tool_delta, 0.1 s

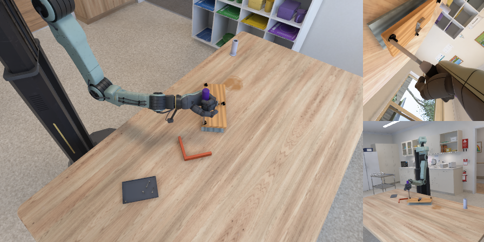R 156 740 644, 81 4 -59, 59 0 81, 0, tips 44 76 123, 27 49 77, 7 48 77, -14 45 71. Base. Camera 945, 0 78 63, 100 0 0

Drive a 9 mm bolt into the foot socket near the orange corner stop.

R500503499500501500500t500501499i501507493m500508496r500501497 B500500500
